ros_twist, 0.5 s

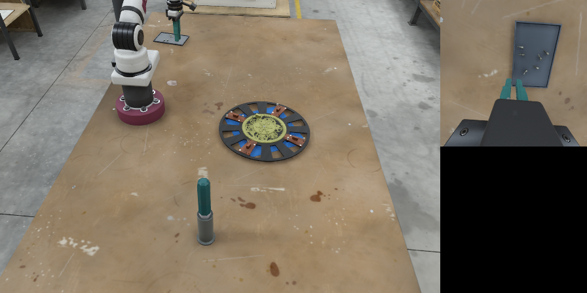R 42 504 797, -1 1 -100, 22 98 1, 10. Camera 385 -996 1563, -7 72 -69, 100 10 0

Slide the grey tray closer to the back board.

twist: {linear: {x: 0.001, y: -0.002, z: -0.005}, angular: {x: 0.00, y: -0.01, z: 0.03}}
gripper: {position: 0.010}
